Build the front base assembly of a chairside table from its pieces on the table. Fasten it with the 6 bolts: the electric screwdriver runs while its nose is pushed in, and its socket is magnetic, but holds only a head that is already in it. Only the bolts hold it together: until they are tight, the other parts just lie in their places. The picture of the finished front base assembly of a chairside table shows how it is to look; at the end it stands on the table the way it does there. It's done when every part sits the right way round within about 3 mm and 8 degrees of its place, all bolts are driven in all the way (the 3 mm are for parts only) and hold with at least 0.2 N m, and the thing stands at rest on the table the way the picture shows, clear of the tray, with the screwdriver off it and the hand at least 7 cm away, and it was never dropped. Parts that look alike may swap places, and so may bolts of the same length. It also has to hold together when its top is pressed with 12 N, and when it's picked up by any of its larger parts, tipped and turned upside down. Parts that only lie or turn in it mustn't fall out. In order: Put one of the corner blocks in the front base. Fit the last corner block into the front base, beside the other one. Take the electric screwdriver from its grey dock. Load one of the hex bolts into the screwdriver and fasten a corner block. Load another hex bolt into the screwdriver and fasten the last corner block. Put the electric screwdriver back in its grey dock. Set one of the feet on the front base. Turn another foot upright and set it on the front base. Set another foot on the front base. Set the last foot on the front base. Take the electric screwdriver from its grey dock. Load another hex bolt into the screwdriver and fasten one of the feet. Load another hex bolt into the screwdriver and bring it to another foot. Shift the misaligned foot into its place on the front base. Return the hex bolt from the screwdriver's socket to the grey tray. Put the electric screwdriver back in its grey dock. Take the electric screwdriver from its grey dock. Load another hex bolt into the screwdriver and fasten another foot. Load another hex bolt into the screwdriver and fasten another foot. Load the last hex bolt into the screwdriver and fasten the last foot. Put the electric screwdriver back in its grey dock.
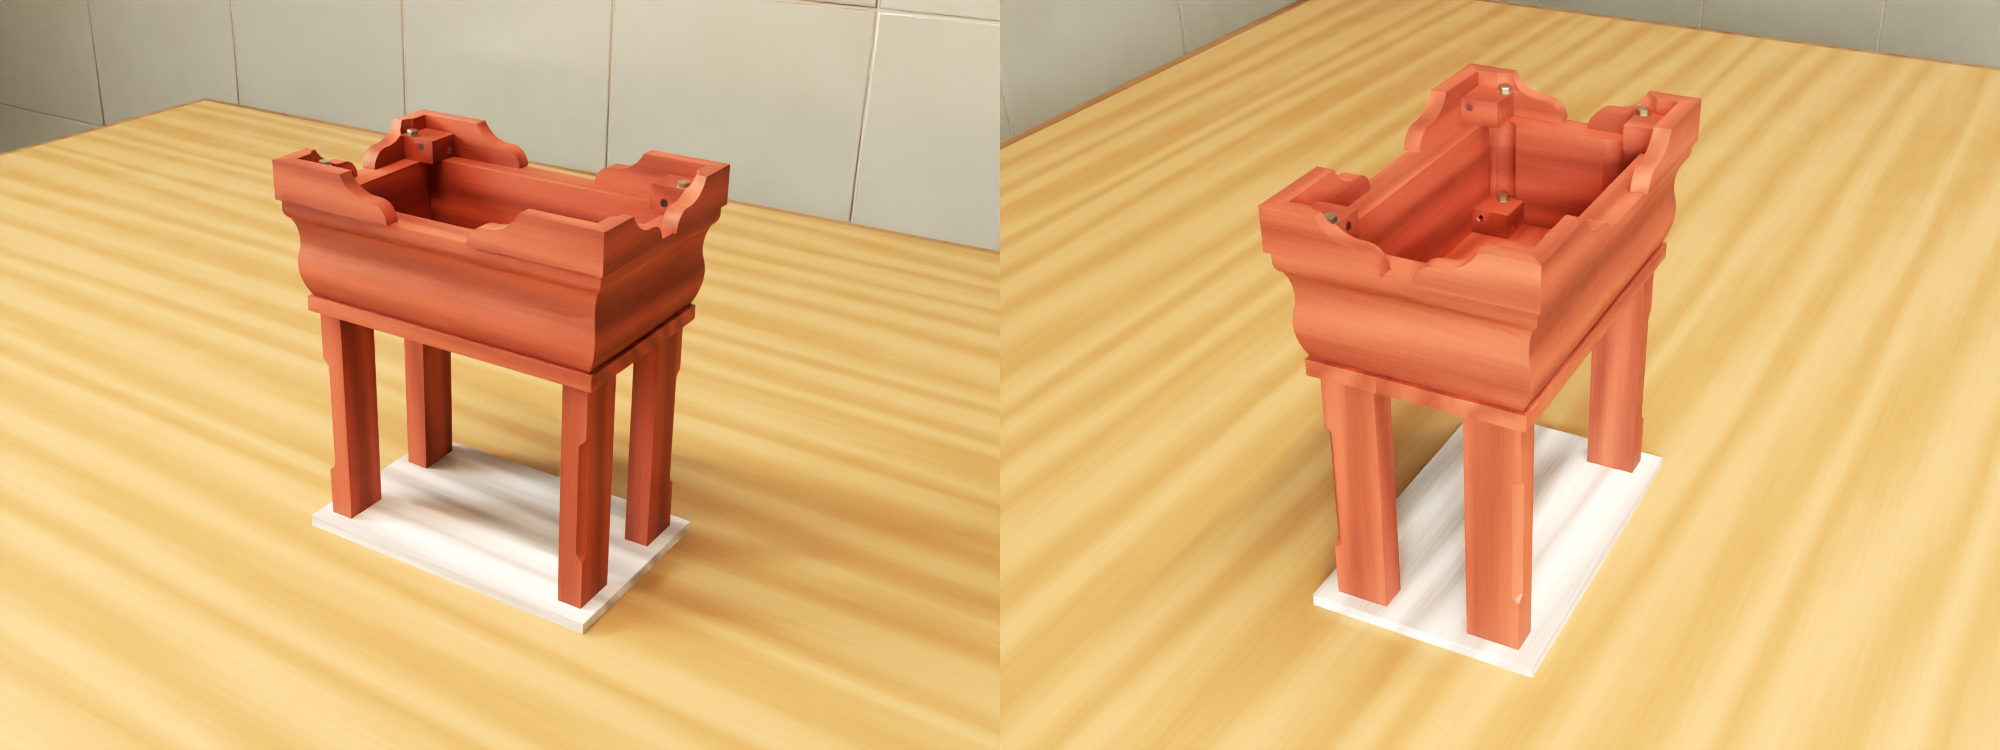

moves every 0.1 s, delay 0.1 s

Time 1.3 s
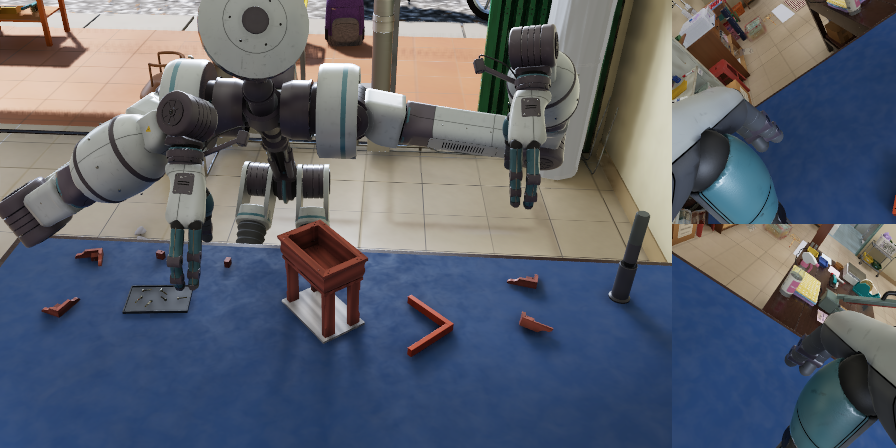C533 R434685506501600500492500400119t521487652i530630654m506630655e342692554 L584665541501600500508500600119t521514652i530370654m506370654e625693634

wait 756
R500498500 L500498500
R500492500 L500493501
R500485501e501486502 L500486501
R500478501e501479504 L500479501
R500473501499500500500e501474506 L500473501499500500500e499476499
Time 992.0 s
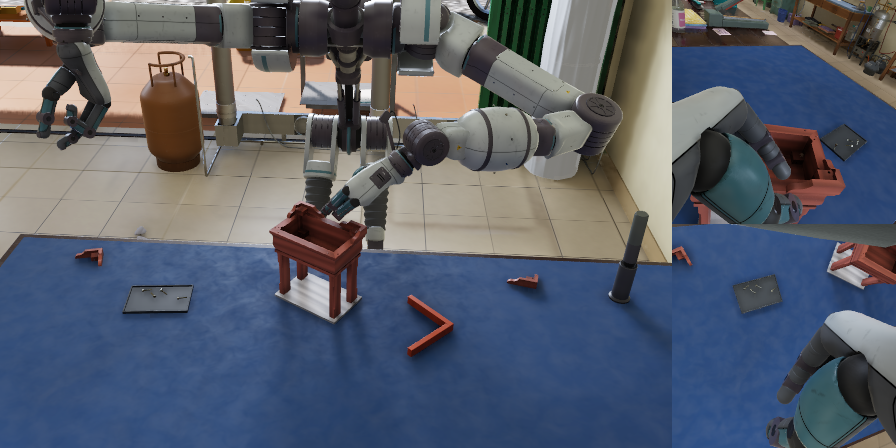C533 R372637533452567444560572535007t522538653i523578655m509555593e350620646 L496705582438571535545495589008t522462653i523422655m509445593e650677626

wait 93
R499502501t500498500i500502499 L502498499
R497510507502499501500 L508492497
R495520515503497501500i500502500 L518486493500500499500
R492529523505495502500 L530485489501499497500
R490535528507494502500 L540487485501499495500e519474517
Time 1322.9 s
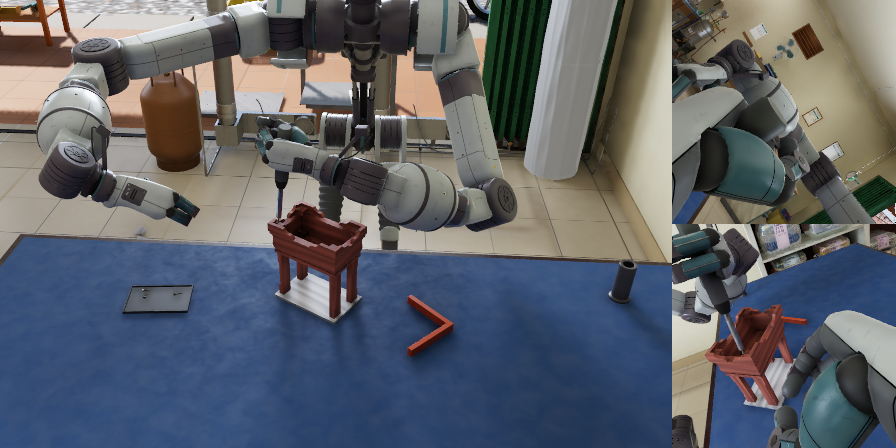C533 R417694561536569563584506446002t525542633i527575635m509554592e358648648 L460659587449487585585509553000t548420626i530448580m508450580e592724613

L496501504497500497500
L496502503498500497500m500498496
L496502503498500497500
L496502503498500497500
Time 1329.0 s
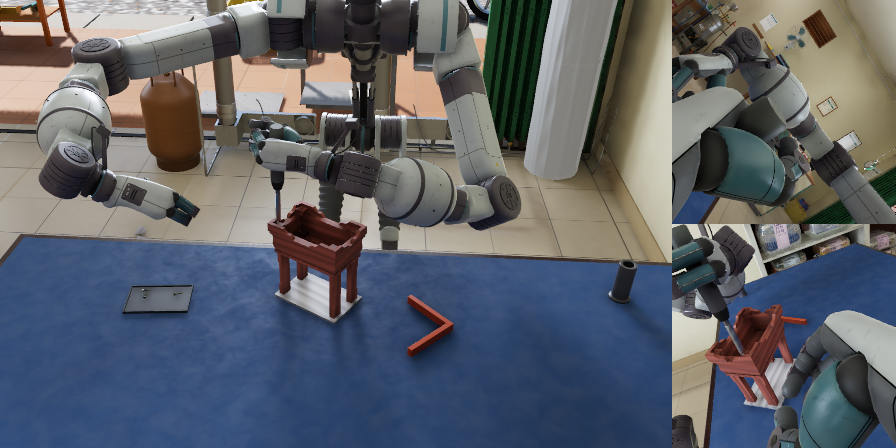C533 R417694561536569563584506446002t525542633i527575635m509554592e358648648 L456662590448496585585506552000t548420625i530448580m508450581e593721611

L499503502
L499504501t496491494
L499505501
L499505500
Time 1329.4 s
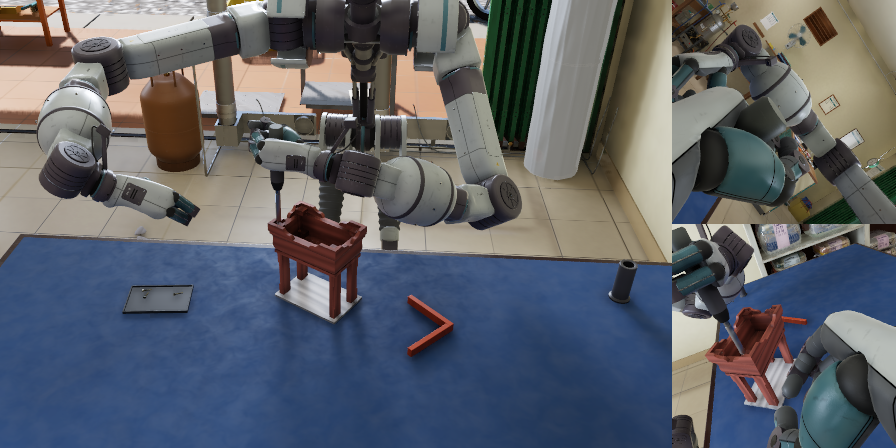C533 R417694561536569563584506446002t525542633i527575635m509554592e358648648 L456663591448497585585506552000t548420626i530448580m508450581e593721611

L499505500m500499495
L500504500
hold
hold
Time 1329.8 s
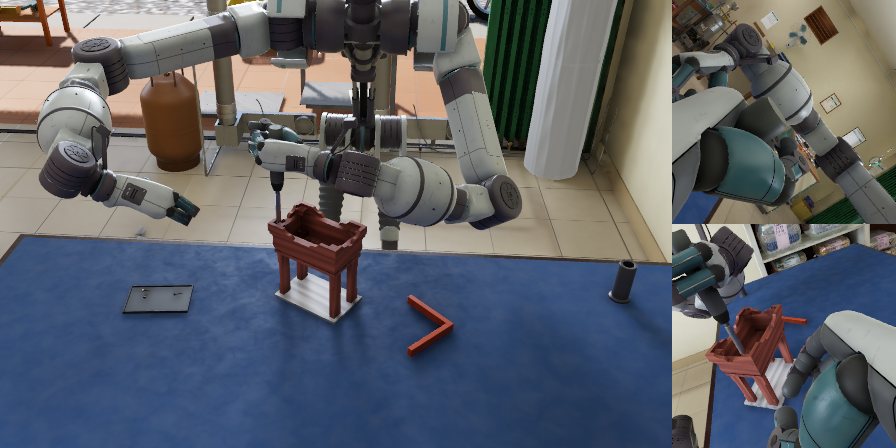C533 R417694561536569563584506446002t525542633i527575635m509554592e358648648 L456664591448498585585506552000t548420626i530448580m508450580e593721611

L499503499
hold
hold
hold
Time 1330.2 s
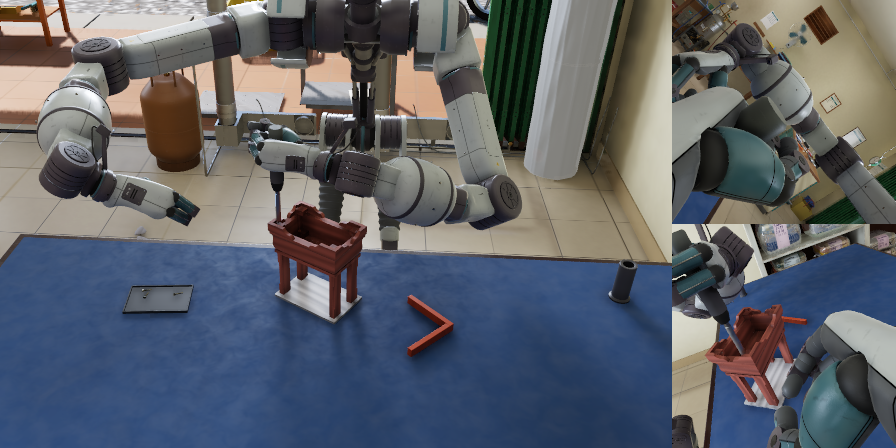C533 R417694561536569563584506446002t525542633i527575635m509554592e358648648 L455664591448498585585506552000t548420626i530448580m508450580e593721611

hold
L500503500
hold
hold
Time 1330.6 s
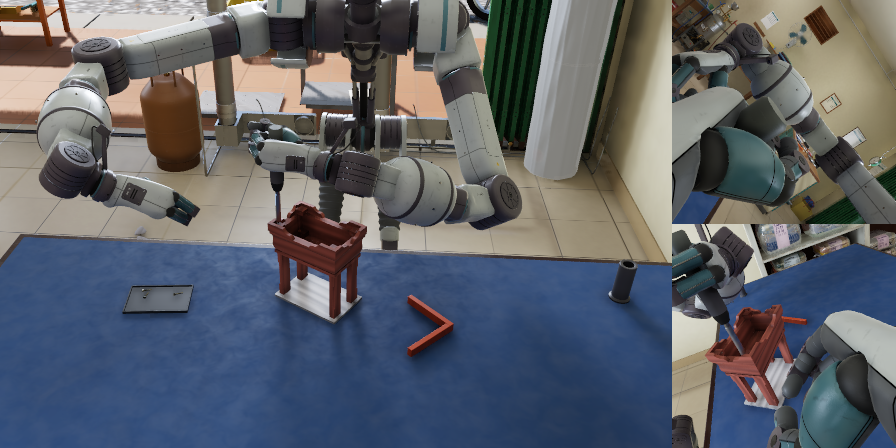C533 R417694561536569563584506446002t525542633i527575635m509554592e358648648 L456664591448498585585506552000t548420626i530448580m508450580e593722611

L500504499m500498496
hold
hold
L499503499
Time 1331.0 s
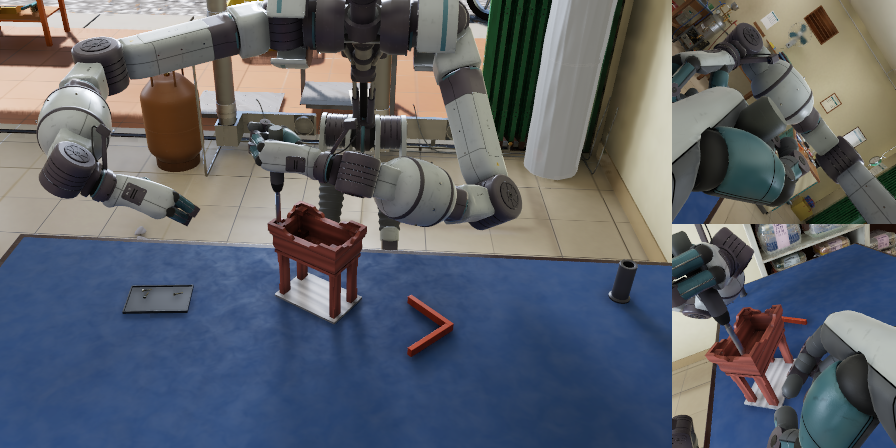C533 R417694561536569563584506446002t525542633i527575635m509554592e358648648 L456664591448499585585506552000t548420626i530448580m508450581e593722611

hold
hold
Lt496491493
L500504500
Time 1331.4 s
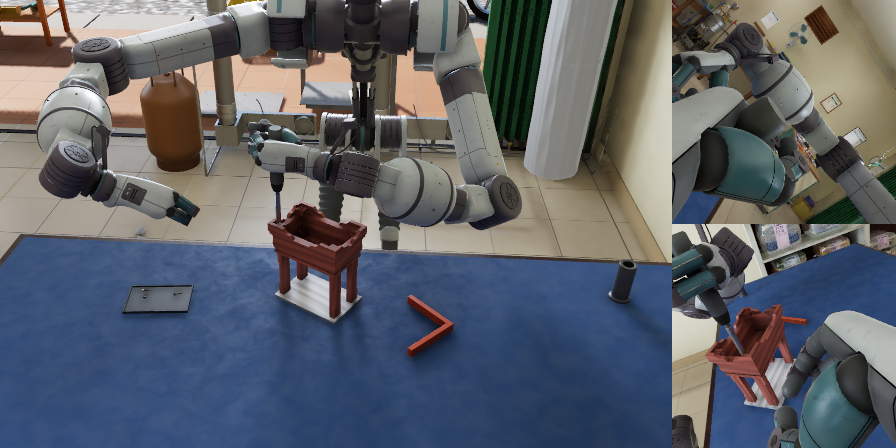C533 R417694561536569563584506446002t525542633i527575635m509554592e358648648 L455665591448499585585506552000t548420626i530448580m508450581e593722611

hold
hold
L500503499
hold
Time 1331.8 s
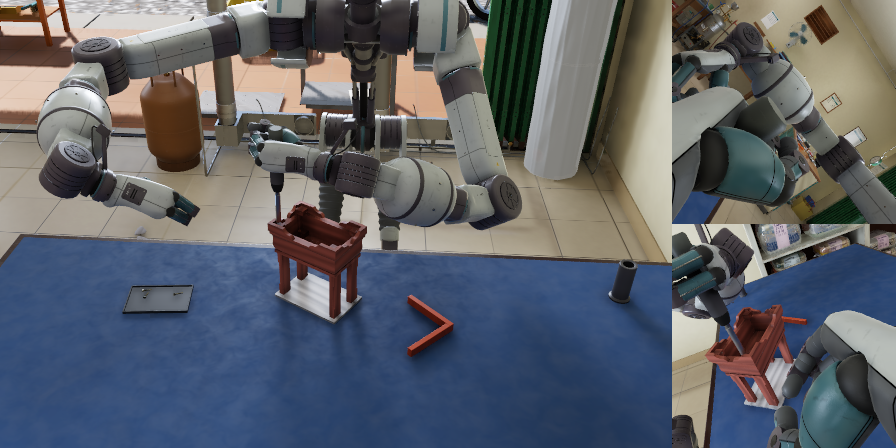C533 R417694561536569563584506446002t525542633i527575635m509554592e358648648 L456665591448499585585506552000t548420626i530448580m508450581e593722611

hold
Lm500499495
hold
hold
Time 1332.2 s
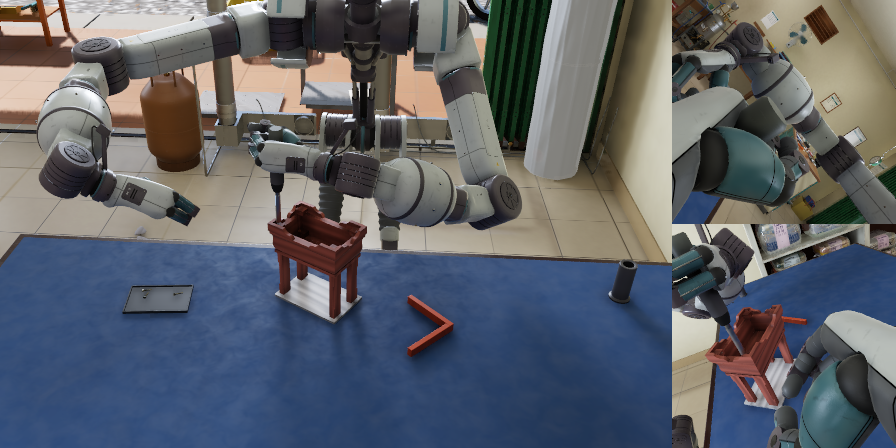C533 R417694561536569563584506446002t525542633i527575635m509554592e358648648 L456665591448499585585506552000t548420626i530448580m508450581e593722611

L500503499
hold
hold
hold
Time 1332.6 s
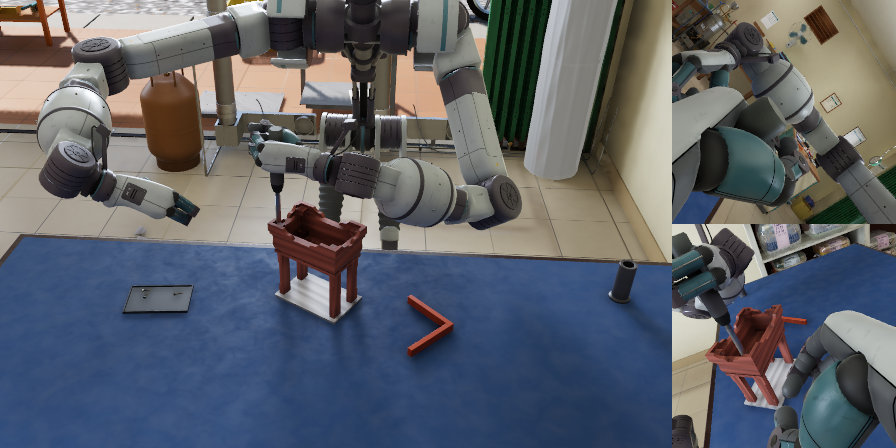C533 R417694561536569563584506446002t525542633i527575635m509554592e358648648 L456665591448498585585506552000t548420626i530448580m508450580e593722611

Lm500498495
L500504499
hold
hold
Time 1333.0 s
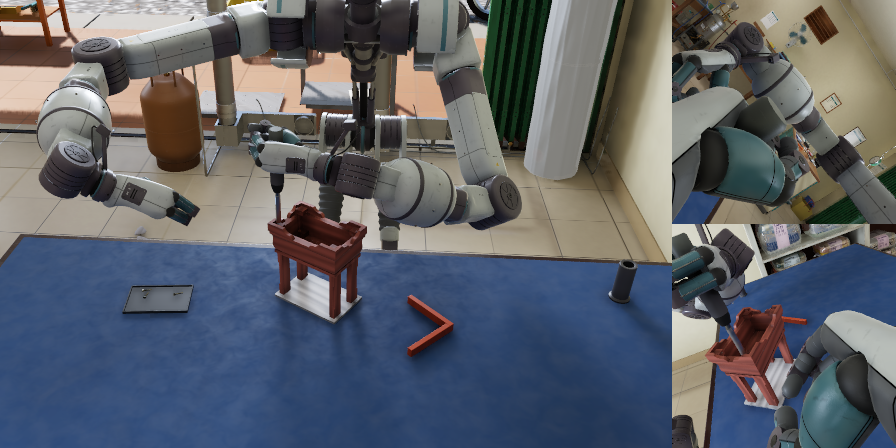C533 R417694561536569563584506446002t525542633i527575635m509554592e358648648 L456665591448498585585506552000t548420626i530448580m508450580e593722611

hold
hold
hold
hold
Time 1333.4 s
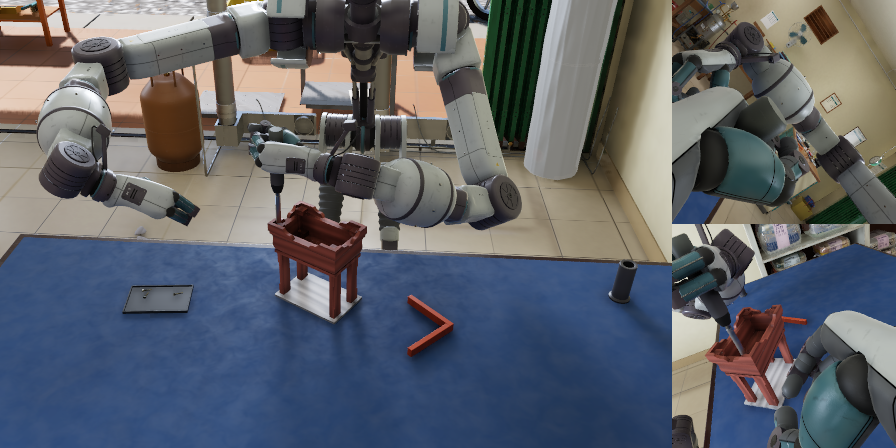C533 R417694561536569563584506446002t525542633i527575635m509554592e358648648 L456665591448498585585506552000t548420626i530448580m508450580e593722611

L500504500
hold
hold
L499503499t495491494
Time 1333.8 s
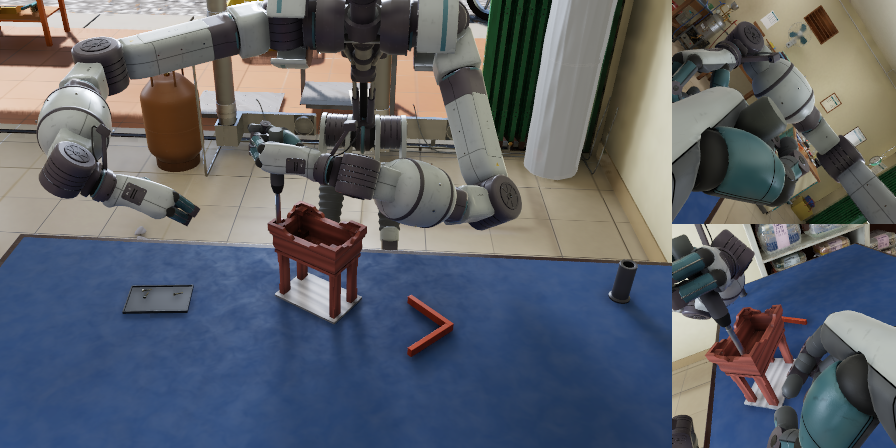C533 R417694561536569563584506446002t525542633i527575635m509554592e358648648 L456665591448499585585506552000t548420626i530448580m508450580e593722611

hold
hold
Lm500498496
Li501496489m500499495
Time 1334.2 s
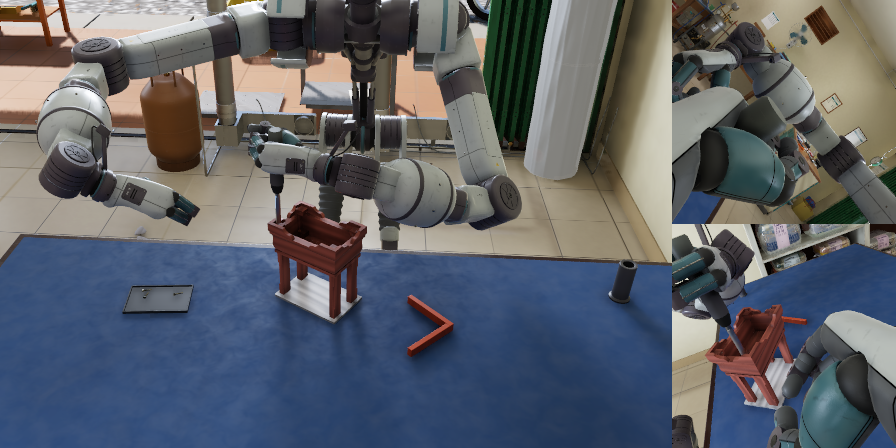C533 R417694561536569563584506446002t525542633i527575635m509554592e358648648 L455666591448499585585506552000t547420626i530447580m508449581e593722611

hold
Lt496491493
hold
Li501496489
Lm500499495
hold
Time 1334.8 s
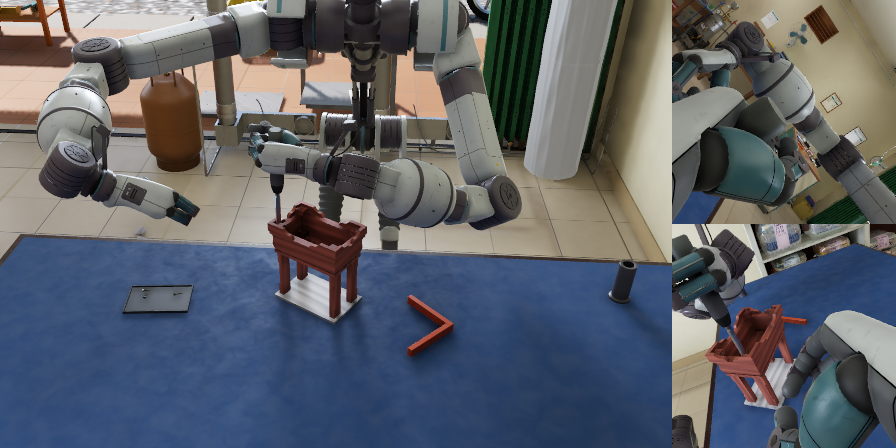C533 R417694561536569563584506446002t525542633i527575635m509554592e358648648 L455666591448499585585506552000t547420626i530447580m508450581e593722611

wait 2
Lm500499495
hold
L502501497503500502500
L509496491506500506500
L516491486509500510500e496515515
L520492484511500512500i501497489
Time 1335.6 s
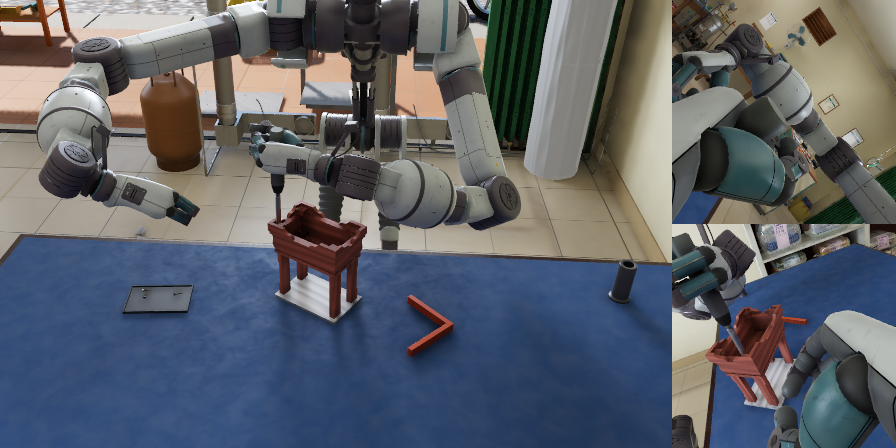C533 R417694561536569563584506446002t525542633i527575635m509554592e358648648 L458664589448493585585508552000t547420626i530447580m508450581e592725614

L520494484510500513500
L520496485509500513500
L520497485509500512500m500499495
L521499485509501512500
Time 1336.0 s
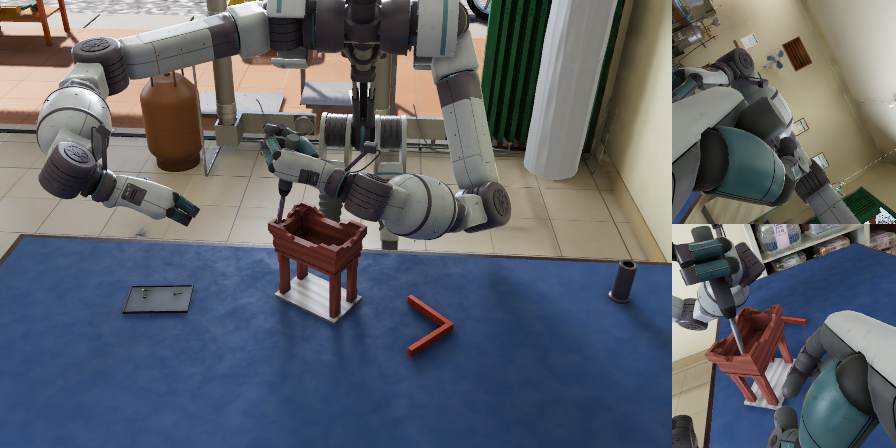C533 R417694561536569563584506446002t525542633i527575635m509554592e358648648 L466660583451473583583515554000t547420626i530448580m508450580e588733623

L518500487507501511500
L510499493504501506500
L503497497
L501495500500500500500
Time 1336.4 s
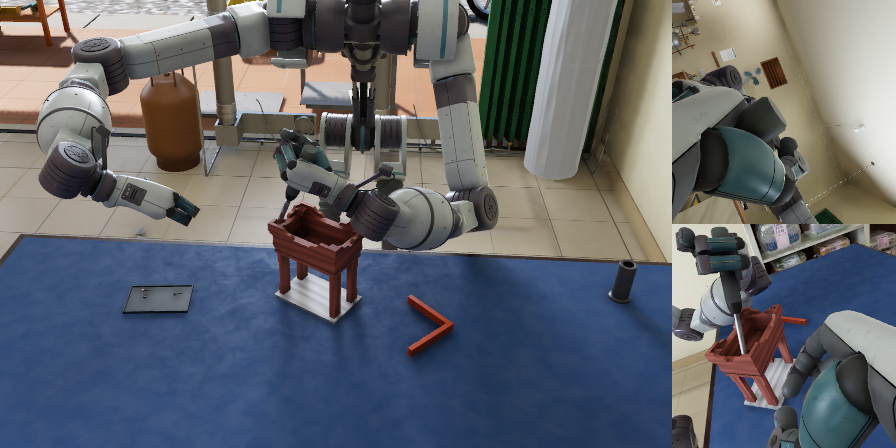C533 R417694561536569563584506446002t525542633i527575635m509554592e358648648 L472660578455460580581520555000t547420626i530448580m508450580e585737627

L502493499
L503490498
L503488498m500499496
L502492499
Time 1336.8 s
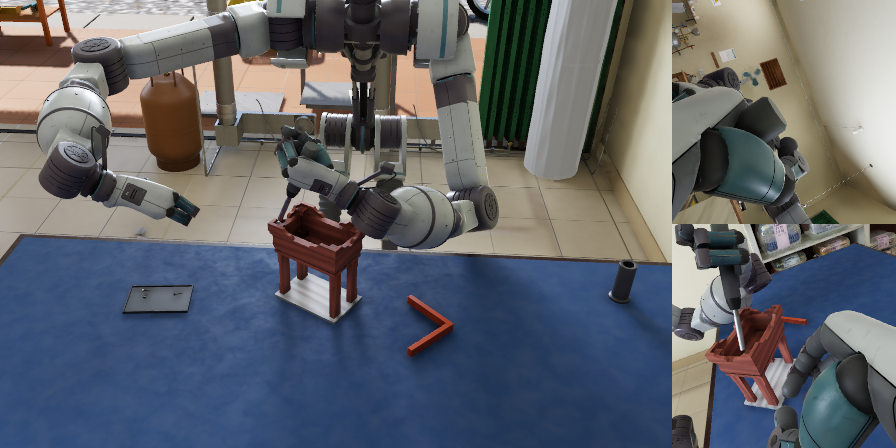C533 R417694561536569563584506446002t525542633i527575635m509554592e358648648 L473657577455460580581520556000t547420626i530448580m508450580e585736626

L501497500
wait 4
Li501496489m500498496
hold
hold
hold
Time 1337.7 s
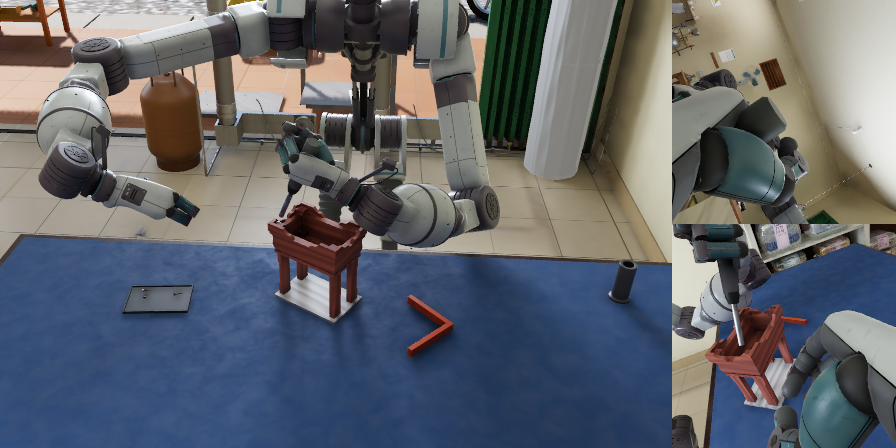C533 R417694561536569563584506446002t525542633i527575635m509554592e358648648 L473655577455460580581520556000t548420625i530448580m508450581e586736625

hold
hold
hold
hold
hold
hold
Lt497491493
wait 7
Lt496492493
hold
Li502496489
hold
hold
Li501496489
hold
Lt496492494
hold
hold
hold
hold
Lt496492495
Lm500497496
hold
hold
Lm500498495
hold
hold
hold
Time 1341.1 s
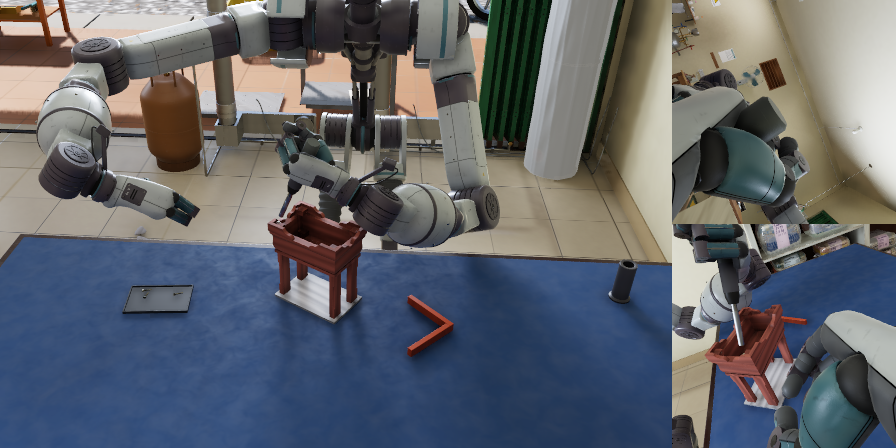C533 R417694561536569563584506446002t525542633i527575635m509554592e358648648 L473655577455460580581520556000t548420626i530448580m508450580e586736625

hold
hold
hold
hold
hold
Lt496491494
Li501495489
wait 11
Lm500499495
hold
hold
hold
hold
hold
hold
hold
hold
hold
hold
Li500495489m500498496
hold
hold
Li501496489
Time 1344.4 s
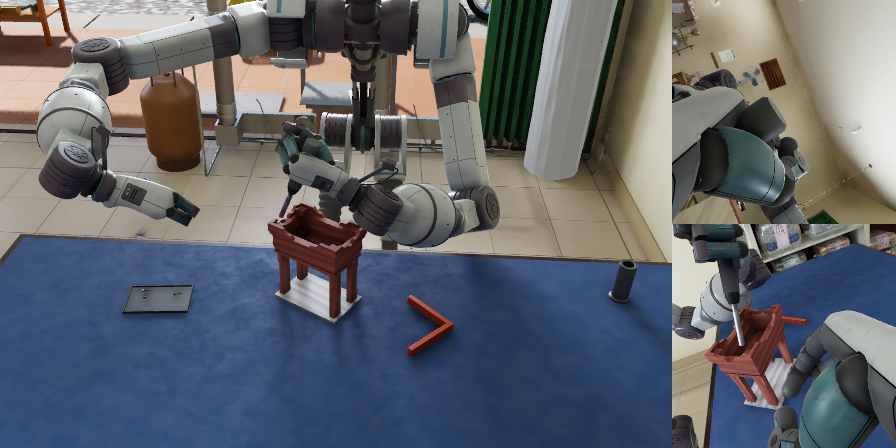C533 R417694561536569563584506446002t525542633i527575635m509554592e358648648 L473655577455460580581520556000t547420626i530448580m507450580e586736625

hold
Lm501498496
hold
hold
hold
Li501496489
hold
Lt496491493m500498496
hold
Li502496489
hold
Lm500498495
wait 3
Li501495489m499498495
hold
hold
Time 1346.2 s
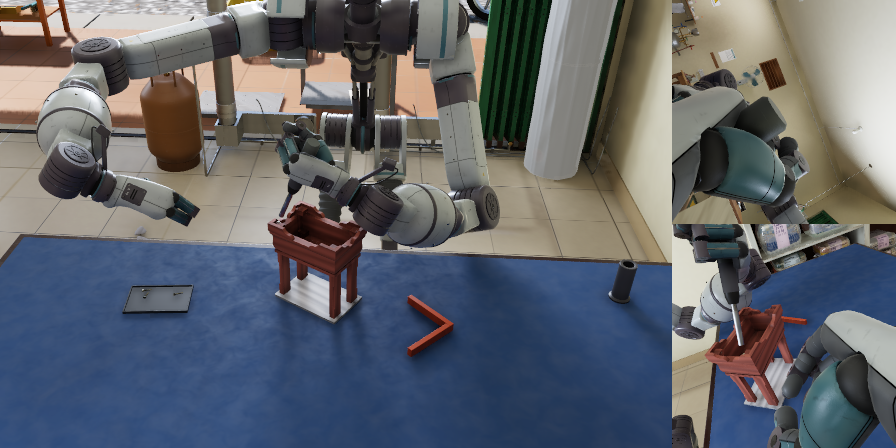C533 R417694561536569563584506446002t525542633i527575635m509554592e358648648 L473655577455460580581520556000t548420626i530448580m507450580e586736625

hold
hold
hold
Lm500498496
hold
hold
Lm501498495
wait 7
Lm500498495
hold
hold
hold
hold
hold
Lm499498495
hold
hold
hold
hold
Lm500498496
hold
hold
hold
Lm501499496
hold
hold
hold
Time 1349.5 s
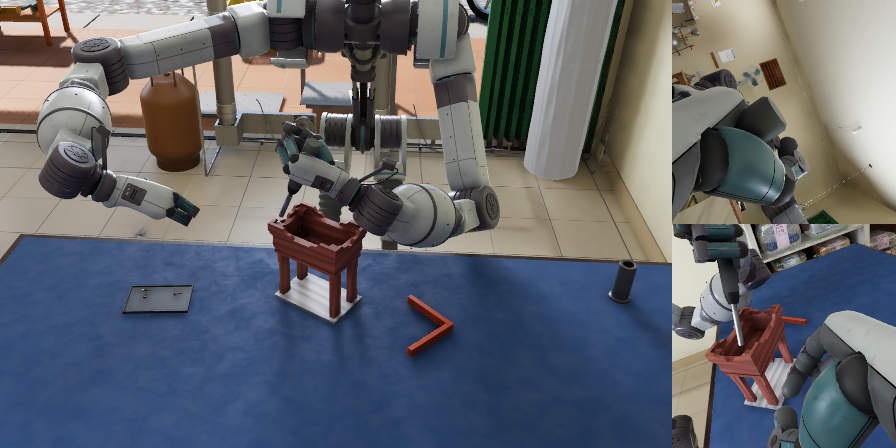C533 R417694561536569563584506446002t525542633i527575635m509554592e358648648 L473655577455460580581520556000t548420626i530448580m508450580e586736625

Lm500498495
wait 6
R498503501501502502500 L500497500498500500500
R493512502507506508500 L499489501495501498500e504489486
R488521503514511515500 L494482505489501496500
R486526503518515519500 L484483513480503494500
R486526503518517521500 L474491520472505492500m499498495
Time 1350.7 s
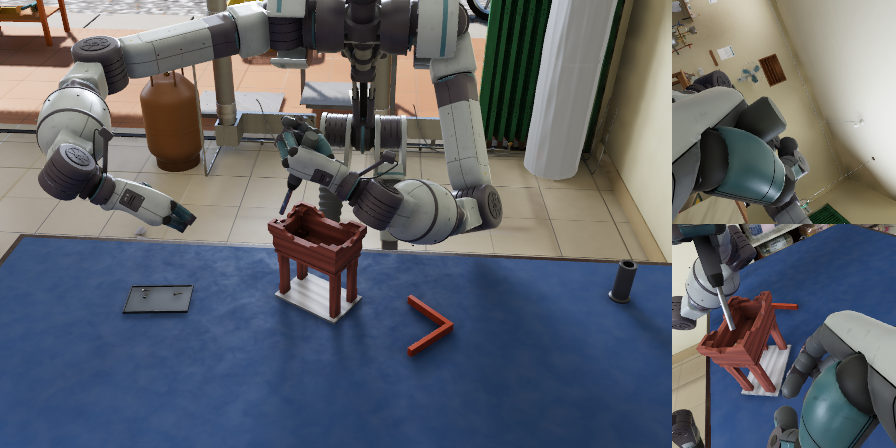C533 R413700562533565568576525440002t525542633i527575635m509554592e358647648 L471651579455469584582523552000t548420626i530448580m508450580e586730618

R487524503517519522500e498490503 L471500522468507492500t495491493e489464460
R487521503515520523500 L474509521467508492500
R488520504514521523500 L480518518467510493500i501495489
R488518503512522523500 L483523514467511495500
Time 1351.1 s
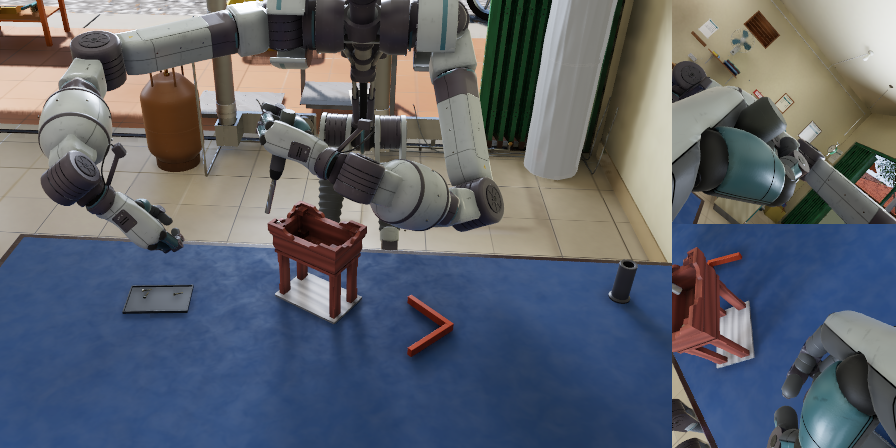C533 R408709563535557574545559433002t525542633i527575635m509554592e357644649 L461655588464511592589532531000t547420625i530448580m507450580e580717604

R488518504511523523500 L485527511467513496500
R489516504509523522500e496489508 L486528510469515496500m500498495
R490516505507524522500 L488529509472515496500
R490515505506525523500 L489528509476514497500
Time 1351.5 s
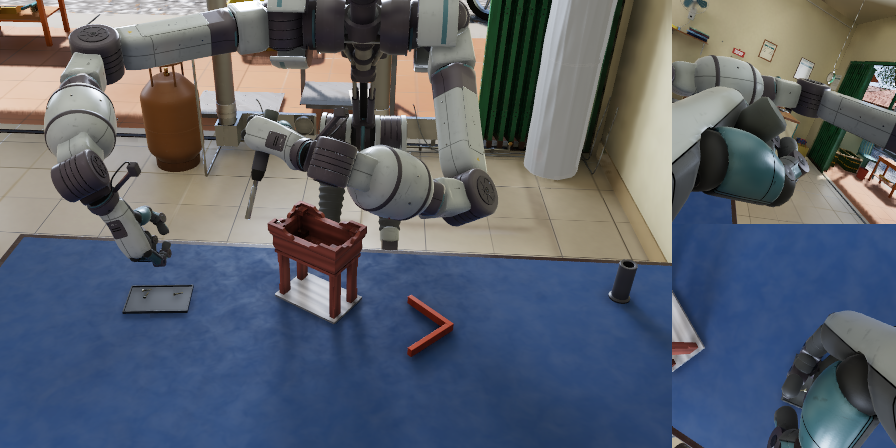C533 R404716565542556571502578437002t525542633i527575635m509554592e356640652 L456668592482550585594535499000t547420625i530448580m507450580e572706596

R490516506505526523500 L492525508482511498500m501498495
R489515505503526522500 L494518506488507499500t496491493
R490516505501525522500e496492508 L497510503493503500500
R492515505499525522500 Le502495496
